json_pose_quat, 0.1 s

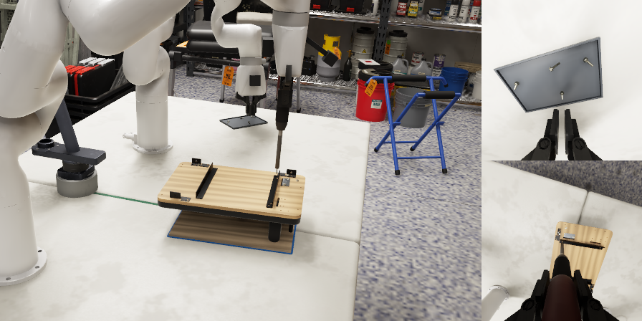R 501 57 302, 1 1 -100, 26 -97 -1, 34. L 294 645 62, 11 -19 -98, 84 54 -1, 8. Camera 670 -1010 610, -22 89 -40, 96 26 5
{"right": {"position": [0.501, 0.057, 0.302], "rotation": [0.004, -0.991, -0.130, -0.003], "gripper": 0.034}, "left": {"position": [0.294, 0.645, 0.062], "rotation": [0.094, 0.478, 0.872, -0.057], "gripper": 0.008}}

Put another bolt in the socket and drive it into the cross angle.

{"right": {"position": [0.501, 0.057, 0.303], "gripper": 0.000}, "left": {"position": [0.293, 0.646, 0.052], "rotation": [0.095, 0.470, 0.876, -0.056], "gripper": 0.009}}
